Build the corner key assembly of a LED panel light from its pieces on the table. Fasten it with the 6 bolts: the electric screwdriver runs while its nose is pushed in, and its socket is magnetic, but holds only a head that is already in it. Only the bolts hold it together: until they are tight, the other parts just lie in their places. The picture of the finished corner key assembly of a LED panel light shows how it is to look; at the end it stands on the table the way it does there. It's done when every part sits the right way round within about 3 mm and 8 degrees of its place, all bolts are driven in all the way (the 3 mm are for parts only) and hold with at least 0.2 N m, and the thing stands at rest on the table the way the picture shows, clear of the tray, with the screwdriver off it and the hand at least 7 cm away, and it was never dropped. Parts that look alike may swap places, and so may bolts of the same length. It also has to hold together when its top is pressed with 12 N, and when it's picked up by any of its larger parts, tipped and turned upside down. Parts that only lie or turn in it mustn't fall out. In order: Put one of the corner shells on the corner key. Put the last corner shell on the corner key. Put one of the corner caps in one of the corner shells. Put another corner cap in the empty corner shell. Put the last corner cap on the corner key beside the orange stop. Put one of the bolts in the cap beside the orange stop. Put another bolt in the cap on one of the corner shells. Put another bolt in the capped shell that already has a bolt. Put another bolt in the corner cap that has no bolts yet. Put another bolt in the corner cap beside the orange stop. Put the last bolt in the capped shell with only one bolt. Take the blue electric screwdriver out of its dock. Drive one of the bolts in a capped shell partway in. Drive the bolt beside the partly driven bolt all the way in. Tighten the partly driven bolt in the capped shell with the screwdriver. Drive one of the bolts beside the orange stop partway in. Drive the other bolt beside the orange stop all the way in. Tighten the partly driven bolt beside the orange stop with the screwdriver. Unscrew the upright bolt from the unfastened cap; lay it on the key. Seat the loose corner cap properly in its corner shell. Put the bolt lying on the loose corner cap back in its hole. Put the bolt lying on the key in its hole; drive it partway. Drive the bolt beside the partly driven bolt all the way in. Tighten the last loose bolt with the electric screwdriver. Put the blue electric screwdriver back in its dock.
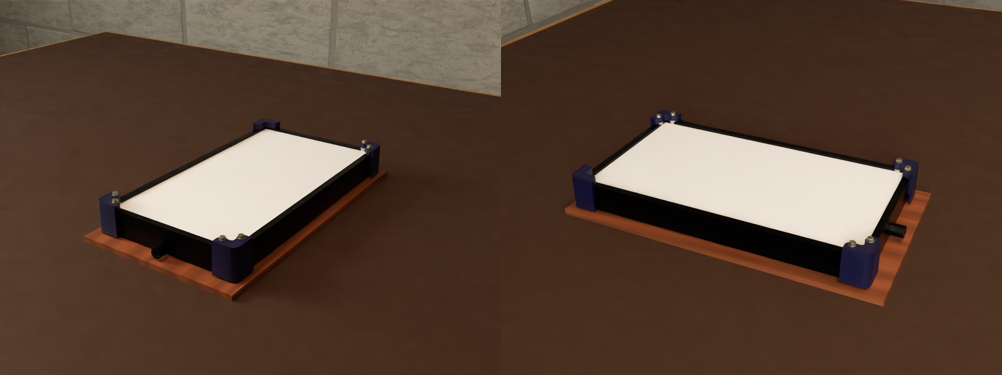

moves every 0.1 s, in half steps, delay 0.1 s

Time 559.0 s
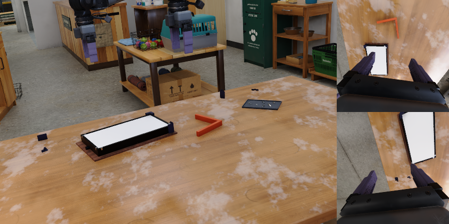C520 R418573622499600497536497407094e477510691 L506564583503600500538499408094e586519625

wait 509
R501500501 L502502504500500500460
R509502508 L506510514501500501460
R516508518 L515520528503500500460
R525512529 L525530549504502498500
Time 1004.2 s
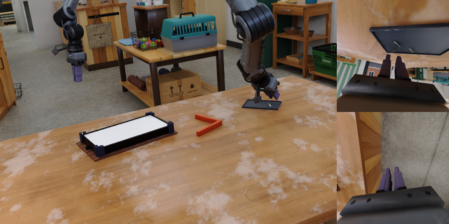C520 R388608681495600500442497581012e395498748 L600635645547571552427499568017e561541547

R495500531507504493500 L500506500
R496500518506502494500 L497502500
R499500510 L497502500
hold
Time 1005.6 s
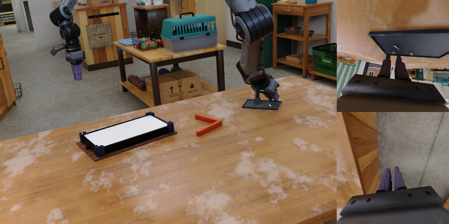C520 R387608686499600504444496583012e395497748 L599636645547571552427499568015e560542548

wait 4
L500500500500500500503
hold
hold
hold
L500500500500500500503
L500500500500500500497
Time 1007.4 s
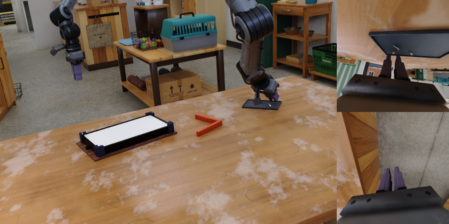C520 R387608686499600504444496583012e395497748 L599636645547571552427499568014e560542548

L501510499
L501512499
L501510499
L500506497500500500497
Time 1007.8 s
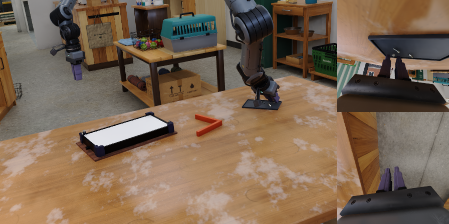C520 R387608686499600504444496583012e395497748 L600638645547571552427499568017e560543549

hold
hold
L500500500
L500500500500500500497
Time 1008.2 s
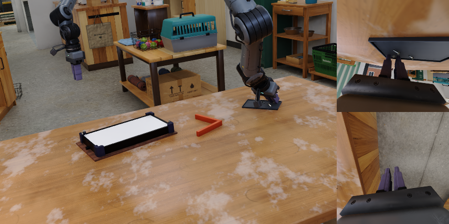C520 R387608686499600504444496583012e395497748 L599638645547571552427499568014e560543549

hold
L500500500500500500497
hold
hold
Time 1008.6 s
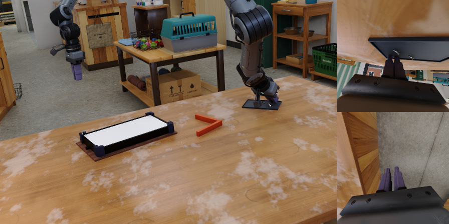C520 R387608686499600504444496583012e395497748 L599638645547571552427499568007e560543549

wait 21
L500500500500500500497
L500486500
L499468499
L490446493497500503504
L476432488494500506500
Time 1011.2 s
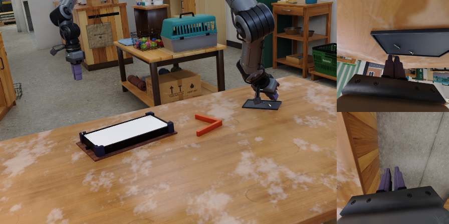C520 R387608686499600504444496583012e395497748 L598631644547572552427499568006e562539545

L451448473490502510500
L427478458486502514500e489474462
L410494450485502516500
L403498445483502517500
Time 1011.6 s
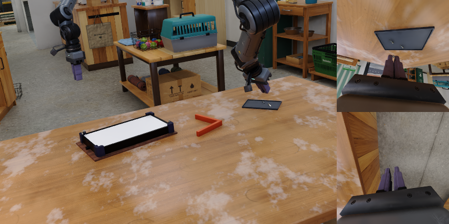C520 R387608686499600504444496583012e395497748 L584624636540581544428498569006e561532536

L403496445483504517500
L403494448482504516500
L403496448482502516500
L404500447482500519500
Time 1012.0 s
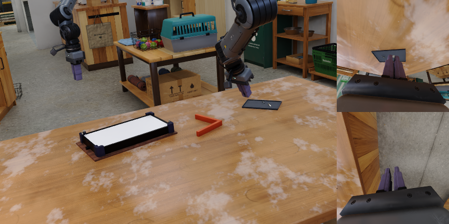C520 R387608686499600504444496583012e395497748 L562623624530590531430498571006e558528531

L403498445482500519500
L401492447482502516500
L399492450482502516500e466502487
L399494450482500516500
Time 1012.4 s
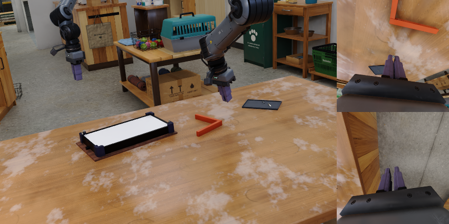C520 R387608686499600504444496583012e395497748 L540621612517597518430499572006e553527527

L403496445482500516500
L405496443482500516500
L404498444482500516500
L401498447482500516500
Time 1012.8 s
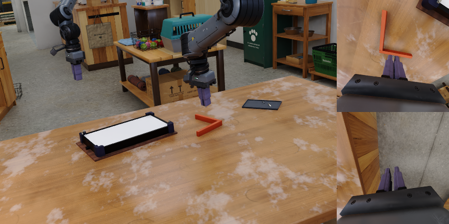C520 R387608686499600504444496583012e395497748 L519621600505600505431500572006e546528526

L401496447482498516500
L403494448482498516500e456510499
L404494450482498516500
L403496448482498516500
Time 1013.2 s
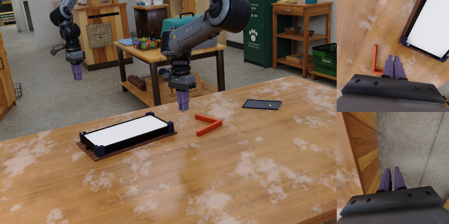C520 R387608686499600504444496583012e395497748 L497619588493599492430501571006e537530526

L406496448482498516500
L408494448482498516500
L406494448482496516500
L403494448482496516500
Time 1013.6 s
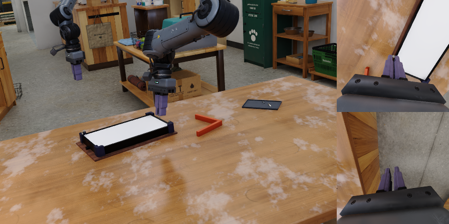C520 R387608686499600504444496583012e395497748 L476619577481596478428502569006e529531526

L403494451482496516500
L403496451483496514500
L404500450485496516500
L403502445483496517500e432472487
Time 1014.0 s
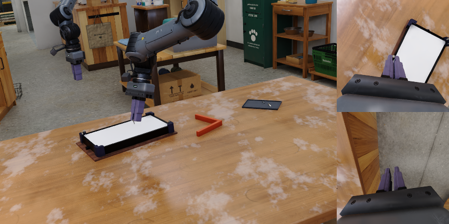C520 R387608686499600504444496583012e395497748 L455618566472589465425502566006e518530526

L404504447483496517500
L404506452485496516500
L427518466489496512500
L454532478493498507500
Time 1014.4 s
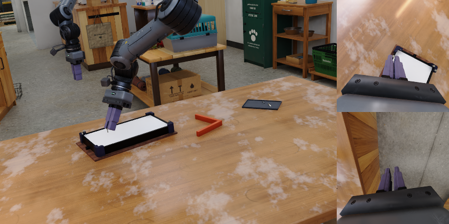C520 R387608686499600504444496583012e395497748 L435621556464581454423501564006e503526526

L480536489
L493530496499500501500
L499522499
L501512499
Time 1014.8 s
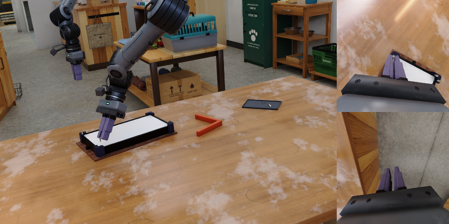C520 R387608686499600504444496583012e395497748 L432627554462580453423501563006e498526528

L501506499
L501504499
hold
hold
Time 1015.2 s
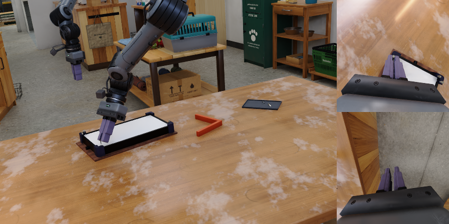C520 R387608686499600504444496583012e395497748 L432628554463580453423501563006e497526529

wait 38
L499502499
L497504497
L499504499
L500504500
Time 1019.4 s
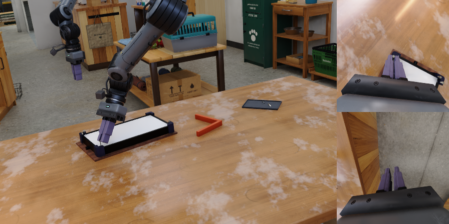C520 R387608686499600504444496583012e395497748 L432629553463580453423501564006e497526529

L500504500
L500504500
L500504500
L500504500
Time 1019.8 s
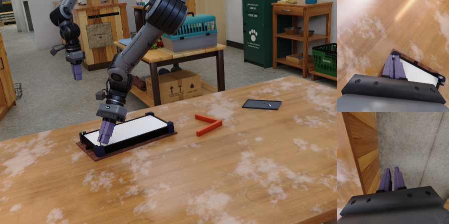C520 R387608686499600504444496583012e395497748 L432629553462580453423501563006e497526529

hold
L500500500
hold
hold
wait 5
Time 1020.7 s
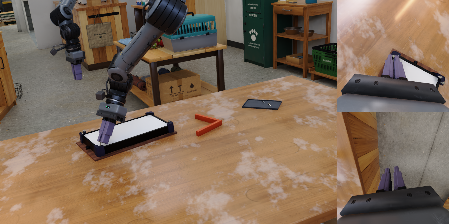C520 R387608686499600504444496583012e395497748 L432629553462580453423501563006e497526529

hold
hold
hold
hold
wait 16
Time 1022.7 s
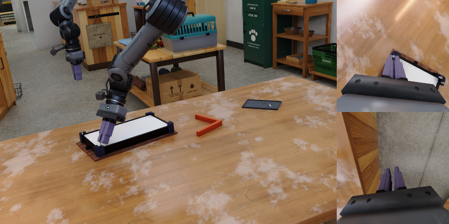C520 R387608686499600504444496583012e395497748 L432629553462580453423501563006e497526529

hold
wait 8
L501502499
L503504500
hold
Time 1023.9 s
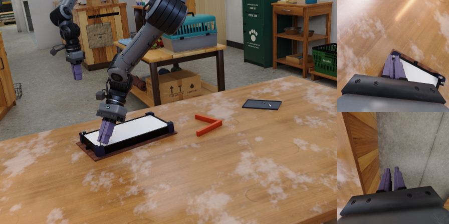C520 R387608686499600504444496583012e395497748 L432629553462580453423501563006e497526529

L503506500
hold
L503504500
hold
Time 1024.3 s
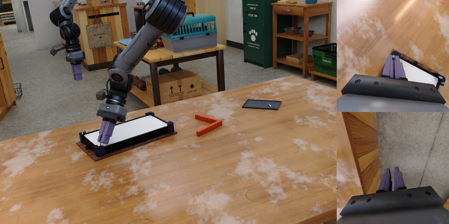C520 R387608686499600504444496583012e395497748 L432629553462579453423501563006e497526529

hold
hold
hold
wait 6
Le513508501
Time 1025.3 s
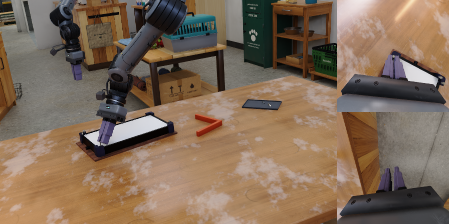C520 R387608686499600504444496583012e395497748 L432629553462580453423501563006e497526529

hold
hold
hold
hold
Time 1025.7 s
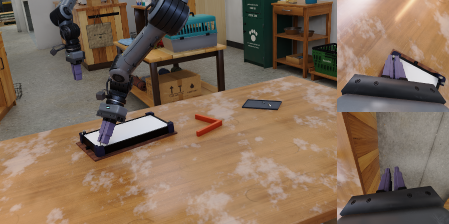C520 R387608686499600504444496583012e395497748 L432630553462580453423501563006e498527529

hold
hold
hold
hold
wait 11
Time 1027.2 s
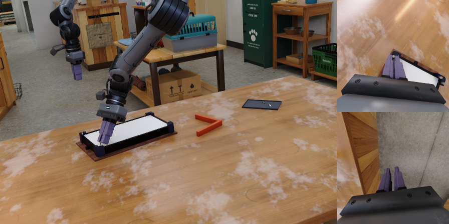C520 R387608686499600504444496583012e395497748 L432630553462580453423501563006e498527529

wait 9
L503504500
L504506498
hold
L506504500
hold
